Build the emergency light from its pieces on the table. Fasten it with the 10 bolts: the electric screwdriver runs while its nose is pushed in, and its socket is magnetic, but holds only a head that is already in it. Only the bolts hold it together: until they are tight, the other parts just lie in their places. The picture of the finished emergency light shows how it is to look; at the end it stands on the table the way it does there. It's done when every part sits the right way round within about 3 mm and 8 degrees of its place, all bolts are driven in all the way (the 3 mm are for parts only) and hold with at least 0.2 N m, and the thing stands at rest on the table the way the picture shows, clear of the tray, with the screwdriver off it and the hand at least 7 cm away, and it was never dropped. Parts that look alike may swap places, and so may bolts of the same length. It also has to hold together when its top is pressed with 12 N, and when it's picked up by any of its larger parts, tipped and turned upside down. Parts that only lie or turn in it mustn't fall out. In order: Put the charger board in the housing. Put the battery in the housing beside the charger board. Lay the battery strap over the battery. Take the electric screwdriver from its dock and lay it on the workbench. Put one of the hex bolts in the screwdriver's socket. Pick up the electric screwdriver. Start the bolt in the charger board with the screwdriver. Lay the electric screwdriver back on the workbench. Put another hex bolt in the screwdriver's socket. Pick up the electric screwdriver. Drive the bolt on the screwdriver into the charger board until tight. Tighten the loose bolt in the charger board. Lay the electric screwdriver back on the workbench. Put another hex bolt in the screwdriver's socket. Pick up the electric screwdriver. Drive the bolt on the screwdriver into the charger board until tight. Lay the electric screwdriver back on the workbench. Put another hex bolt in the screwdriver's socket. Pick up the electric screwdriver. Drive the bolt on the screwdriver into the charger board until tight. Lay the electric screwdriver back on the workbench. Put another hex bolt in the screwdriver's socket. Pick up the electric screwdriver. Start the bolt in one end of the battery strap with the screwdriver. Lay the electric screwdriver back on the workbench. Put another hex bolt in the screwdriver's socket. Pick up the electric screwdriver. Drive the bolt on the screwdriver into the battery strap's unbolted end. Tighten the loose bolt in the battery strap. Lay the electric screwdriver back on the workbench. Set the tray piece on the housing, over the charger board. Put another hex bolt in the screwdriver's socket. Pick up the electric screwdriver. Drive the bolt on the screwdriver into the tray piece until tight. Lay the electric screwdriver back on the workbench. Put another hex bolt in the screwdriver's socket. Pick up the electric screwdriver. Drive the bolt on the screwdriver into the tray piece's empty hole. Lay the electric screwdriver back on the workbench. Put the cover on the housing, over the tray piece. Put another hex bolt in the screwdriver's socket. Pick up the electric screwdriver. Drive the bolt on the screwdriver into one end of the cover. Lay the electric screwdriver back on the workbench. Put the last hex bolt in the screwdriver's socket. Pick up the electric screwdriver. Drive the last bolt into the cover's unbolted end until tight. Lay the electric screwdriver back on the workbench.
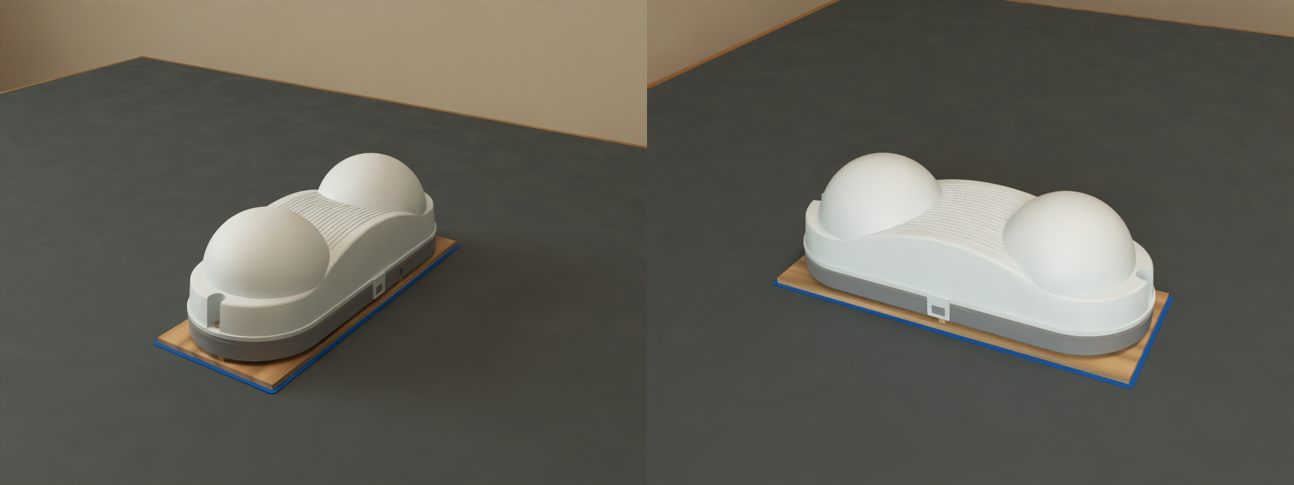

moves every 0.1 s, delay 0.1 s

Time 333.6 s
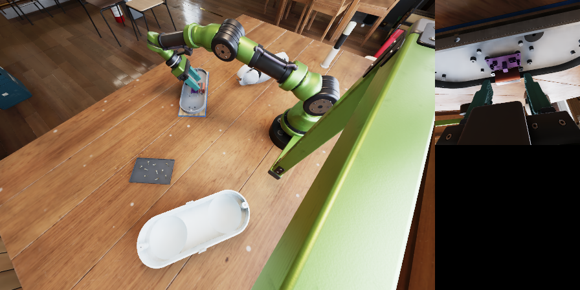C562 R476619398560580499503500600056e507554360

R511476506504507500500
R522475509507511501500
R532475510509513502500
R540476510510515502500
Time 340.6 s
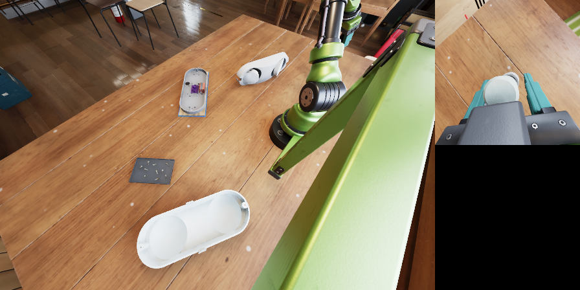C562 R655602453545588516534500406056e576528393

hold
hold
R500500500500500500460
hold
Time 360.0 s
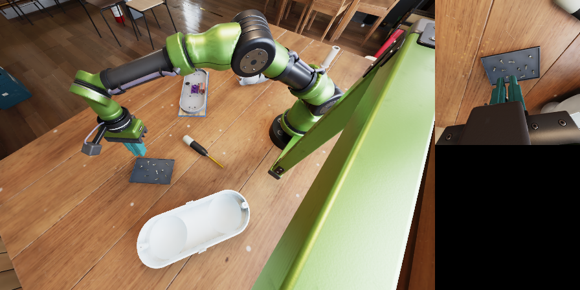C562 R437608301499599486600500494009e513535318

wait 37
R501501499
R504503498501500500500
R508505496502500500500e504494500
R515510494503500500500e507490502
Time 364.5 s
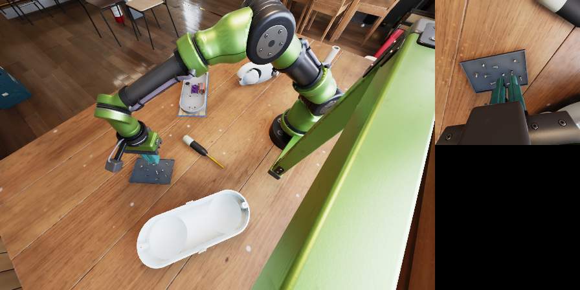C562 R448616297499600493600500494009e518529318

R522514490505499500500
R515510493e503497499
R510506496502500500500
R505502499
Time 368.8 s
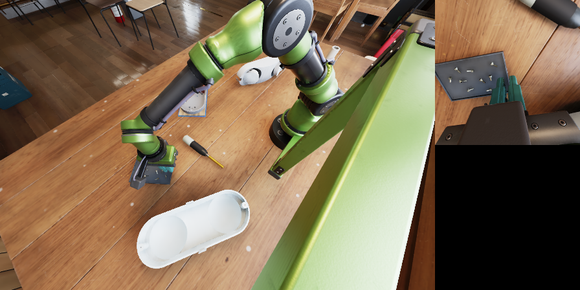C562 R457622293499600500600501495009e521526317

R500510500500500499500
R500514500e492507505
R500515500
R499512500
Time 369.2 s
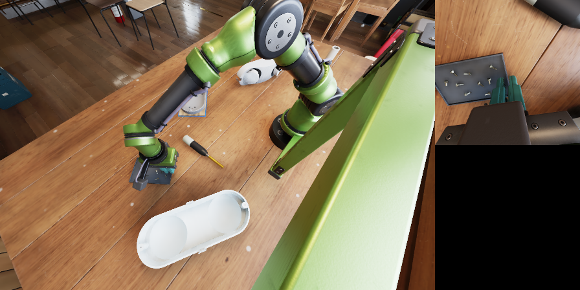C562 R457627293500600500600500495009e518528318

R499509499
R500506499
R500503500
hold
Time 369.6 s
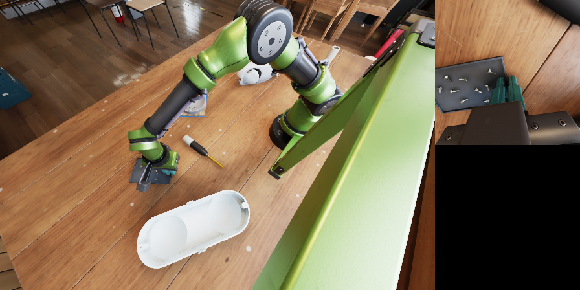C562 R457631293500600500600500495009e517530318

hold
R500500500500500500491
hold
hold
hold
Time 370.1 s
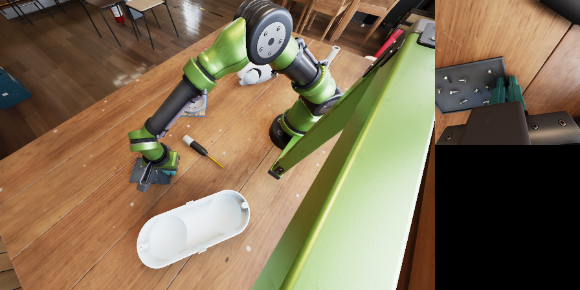C562 R457631293500600500600500495007e517530318

hold
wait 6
R502500499
R504500498
R507500497
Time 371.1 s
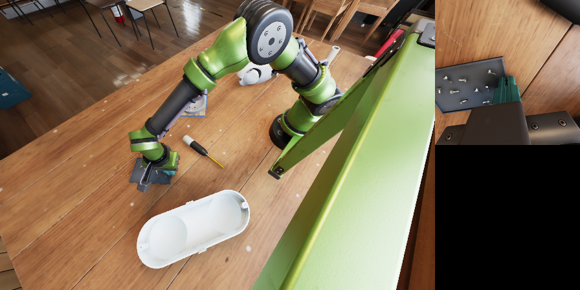C562 R457631293500600500600500495003e517530318

R510500497
R512500496
R514500496
R516500495
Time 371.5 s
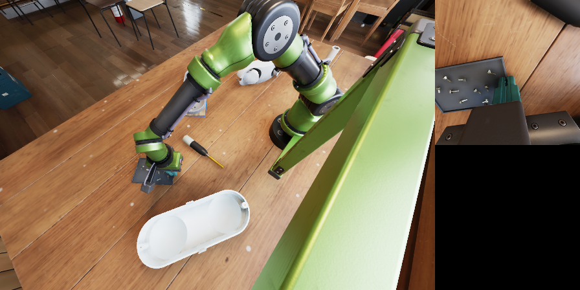C562 R460631292499600500600501494003e518529318

R517500495
R517500496
R514501497e503495505
R513501496
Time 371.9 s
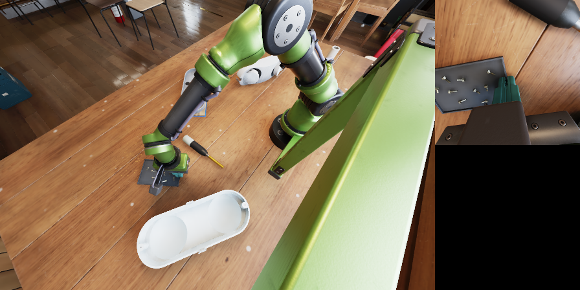C562 R466631291499600500600501494003e521526317

R513501496499500499500
R512501496
R510501496
R509500497
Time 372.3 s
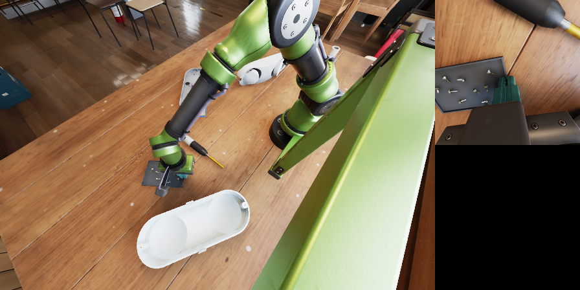C562 R469631290499600500600501494003e523524318

R508500498499500498515
R506500498499500498507
hold
R503500498500500499500
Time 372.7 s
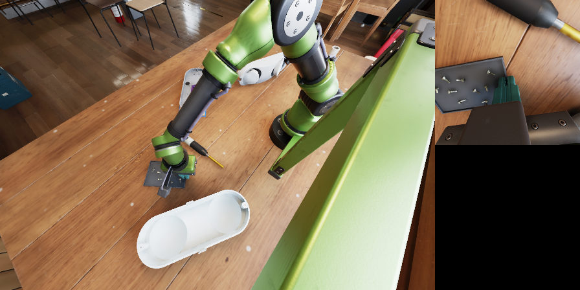C562 R471631289500600499600500494008e523523319

R500500500
hold
hold
hold
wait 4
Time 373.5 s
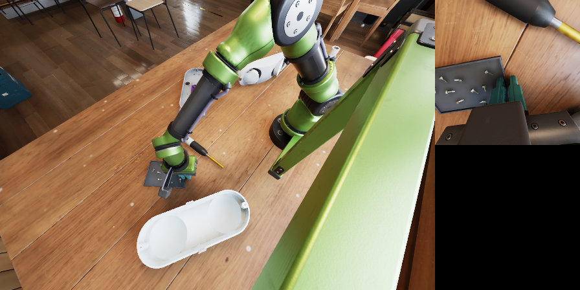C562 R472631289500600499600500494010e523523318

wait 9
R500498500
R501494500
R500488500
R498482501
R494478503499500500500
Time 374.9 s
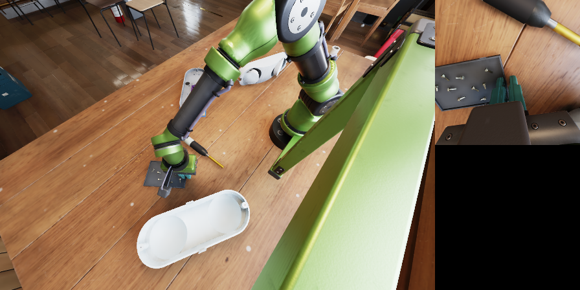C562 R472628289500600499600500494010e525522319

R487476506497500500500e502495513
R480477508496500500500
R474477511495500500500
R472478512494500500500
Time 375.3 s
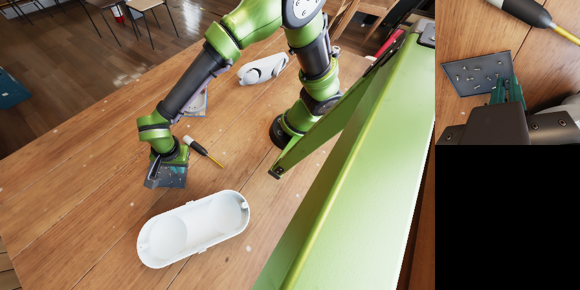C562 R466618291500600495600500494010e526520323

R473480512494500501500
R478484509495500501500
R485490506
R492495504499500500500
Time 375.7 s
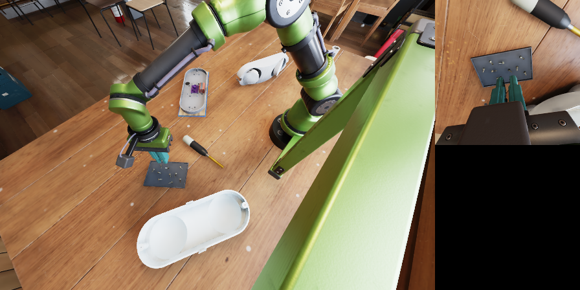C562 R455609296499599487600500494010e523522328

R497498502
hold
hold
R500500500
hold
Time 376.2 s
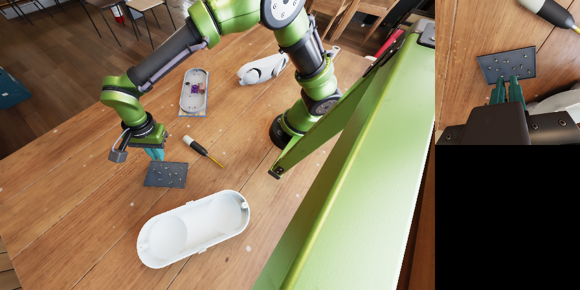C562 R453608297499599486600500494010e522523329

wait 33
R500500500500497500500
R501499500501492500500
R502498500502484500500
R503499501503476501500
R503499502504471501500
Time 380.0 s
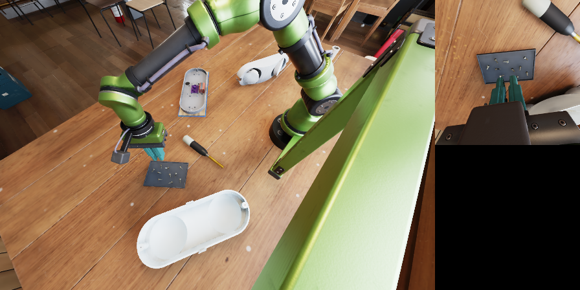C562 R453607297501599488600500508010e521523329

R503499501504469501500
R503500501504467502500
R503501501504467502500
R503500501503467502500
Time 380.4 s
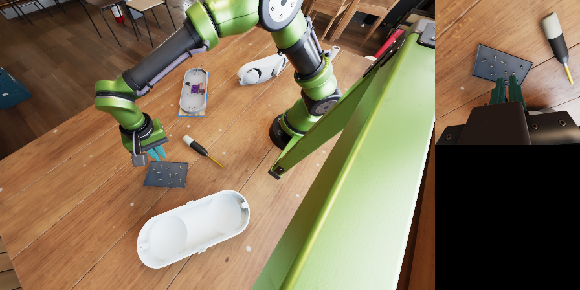C562 R455607298503600495585501553010e521524329

R503501501503467503500
R502501501503467504500
R502501501502467504500
R502502500501467504500
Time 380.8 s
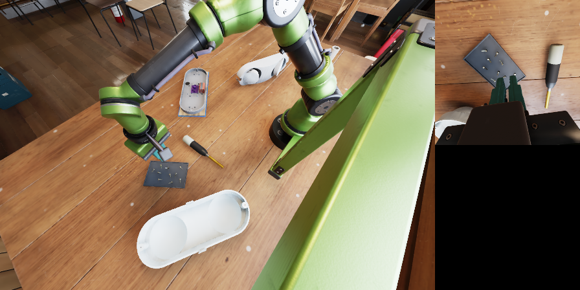C562 R456608298499600500548500588010e522523330

R501502500501467504500e502497511
R501502499500466504500
R502503499500467504500
R503503499499467504500
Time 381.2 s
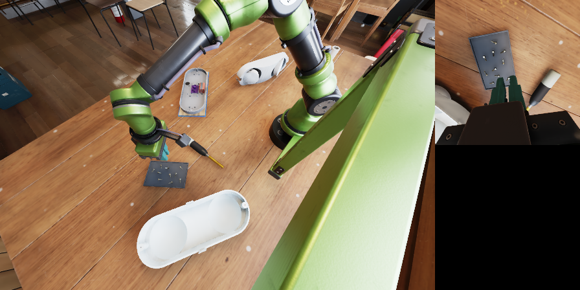C562 R456608298493600499498501600010e523521334

R502503499499467504500
R502504498498467504500
R503504498497467504500
R504504498497467504500
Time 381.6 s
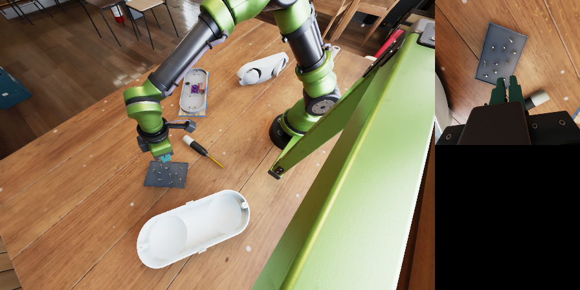C562 R458610298488599492449501586010e524520339

R504504498497467503500
R504505499497467502500
R504505499496466502500
R504506499496466502500
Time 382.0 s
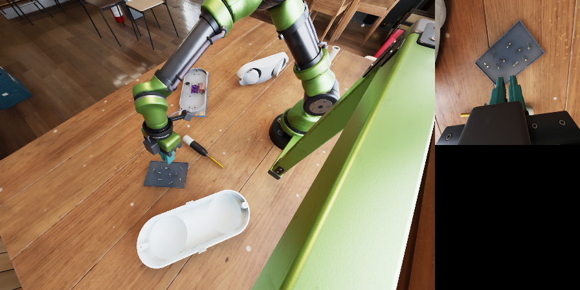C562 R459612297490598482414500551010e523523347

R504507499496467501500
R505507498495467500500e488520518
R506506498495467500500
R505506499496467500500
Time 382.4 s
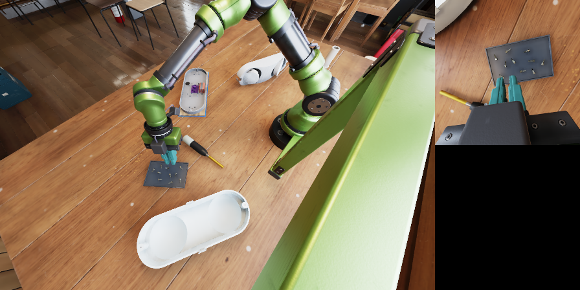C562 R461615296500596472400501501010e519530355

R505507499496466499500
R506508500496468498500
R506508500497470498500
R505507500497475499500
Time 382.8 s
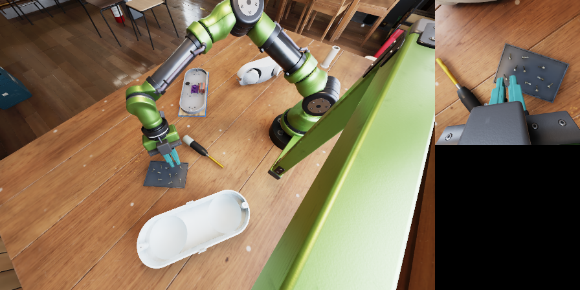C562 R464618296517594470412501453010e513539357

R503506500498483499500
R502504500499490499500
hold
hold
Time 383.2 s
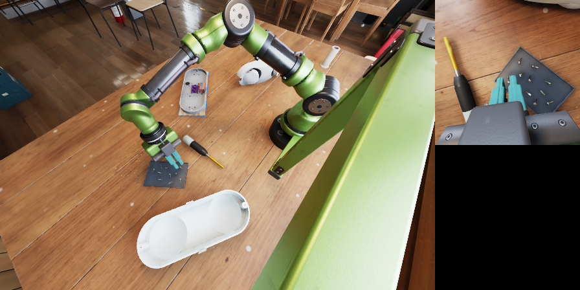C562 R465620296527593473429500430010e510543355

hold
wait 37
R500503499
R501507498500501500500
R503511497500503500500
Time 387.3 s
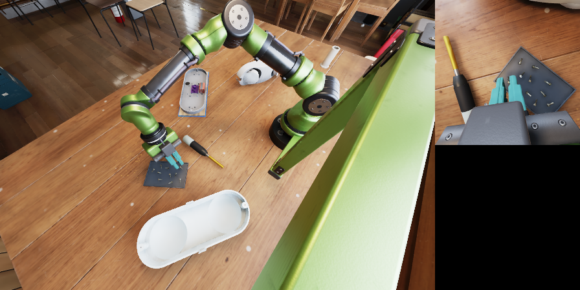C562 R466621296527593473429500430010e510543355

R504515496500504500500
R504517496500504500500
R504515496500503500500
R503511497500502500500
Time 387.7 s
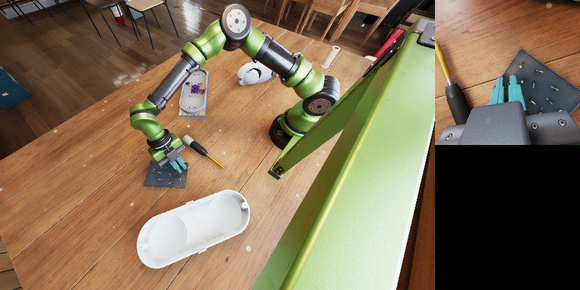C562 R467628294525593472425500434010e509545355

R502507498
R501503499
hold
hold
R501502500500500500497
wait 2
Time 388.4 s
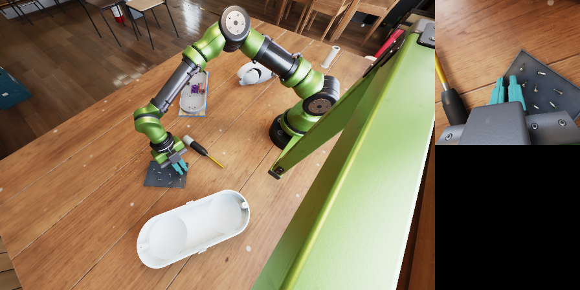C562 R468630293525593472424500435010e509546356

hold
hold
R501502500
R501502500500500500497
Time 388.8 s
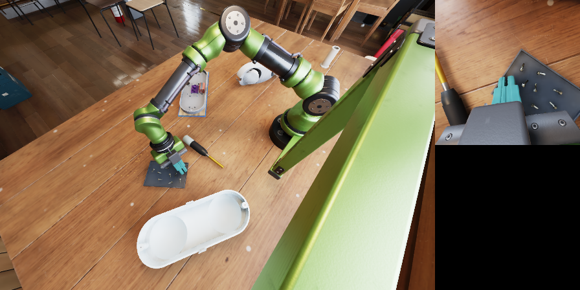C562 R468630293525593472424500435003e509546356

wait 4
R501502500500500500504
hold
hold
hold
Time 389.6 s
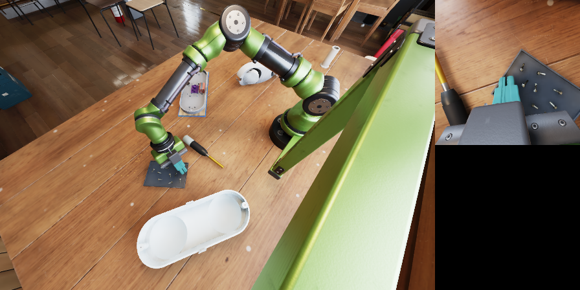C562 R468630293524593471424500435002e509546356

hold
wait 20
R501502500500500499490
R501500500
R501497500e500501502
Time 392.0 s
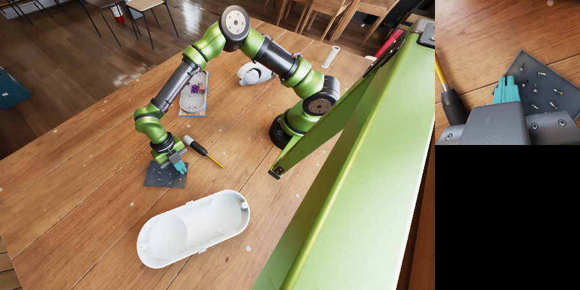C562 R468630293525593471424500435002e509546356

R502492500
R503487501501499501500
R509485500501498502500
R518486499502498502500
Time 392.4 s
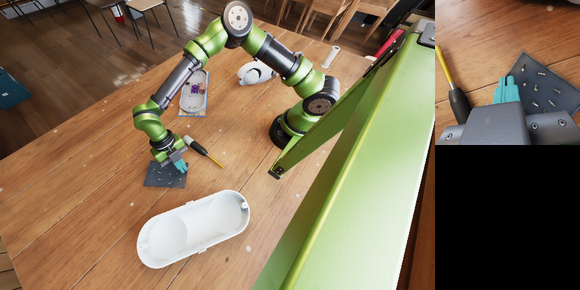C562 R469626293524593472425500434002e510544356

R528489499504497503500
R536492498505496505500
R542497498506495506500
R545502499507495506500
